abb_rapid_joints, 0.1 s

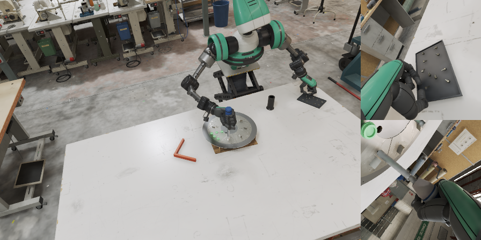R joints 43 52 -11 84 106 -38 -145, 718 -379 178, 99 -9 -7, 8 99 -14, 0, tips 36 64 103, 20 36 70, 5 35 70, -9 31 66, -21 29 64. L joints 24 44 -21 133 11 -110 74, 457 269 11, 0 0 -100, -74 -68 0, 3, tips 17 -34 106, 18 -60 108, 7 -44 74, -10 -40 66, -21 -39 59. Torso joints 149. Base. Camera 1561 -770 1064, -75 12 -66, 26 96 -13
T_ROB_R: MoveAbsJ [43.4,52.1,-11.1,83.6,106.4,-38.1,-144.7], vmax, fine, tool0;
T_ROB_R: g_MoveTo 0.0;
T_ROB_R: Set_thumb [35.6,63.6,102.6];
T_ROB_R: Set_index [19.7,36.4,69.9];
T_ROB_R: Set_middle [5.2,34.7,70.1];
T_ROB_R: Set_ring [-9.0,30.7,65.9];
T_ROB_R: Set_little [-21.0,29.4,63.7];
T_ROB_L: MoveAbsJ [24.3,44.3,-20.9,133.3,11.0,-109.6,74.2], vmax, fine, tool0;
T_ROB_L: g_MoveTo 2.8;
T_ROB_L: Set_thumb [17.1,-34.1,106.0];
T_ROB_L: Set_index [18.1,-59.9,108.1];
T_ROB_L: Set_middle [6.6,-43.8,74.2];
T_ROB_L: Set_ring [-9.6,-40.1,66.0];
T_ROB_L: Set_little [-21.3,-38.6,59.3];
Set_torso [148.9];
Set_base [0.0,0.0,0.0];

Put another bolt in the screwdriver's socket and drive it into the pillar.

T_ROB_R: MoveAbsJ [43.4,52.2,-11.2,83.7,106.4,-38.2,-144.6], vmax, fine, tool0;
T_ROB_R: Set_thumb [34.2,65.9,101.7];
T_ROB_R: Set_index [20.8,44.3,56.0];
T_ROB_R: Set_middle [4.7,42.8,57.1];
T_ROB_R: Set_ring [-10.1,40.5,51.6];
T_ROB_R: Set_little [-21.1,39.3,47.7];
T_ROB_L: g_MoveTo 2.4;
T_ROB_L: Set_thumb [17.2,-34.2,106.0];
T_ROB_L: Set_index [18.1,-60.3,108.1];
T_ROB_L: Set_middle [6.6,-43.3,73.7];
T_ROB_L: Set_ring [-9.6,-40.8,65.8];
T_ROB_L: Set_little [-21.0,-38.6,58.8];
